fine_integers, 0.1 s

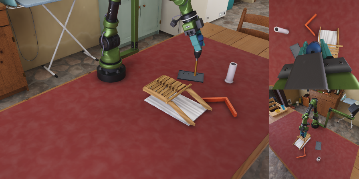R 458 151 298, 46 14 -88, 30 -95 0, 41. Camera 985 -755 771, -59 56 -58, 69 73 1
45810,15057,29784,-29398,-4548,-7526,4087

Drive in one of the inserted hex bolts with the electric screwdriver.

45031,10062,29295,-29836,-3429,-7331,83
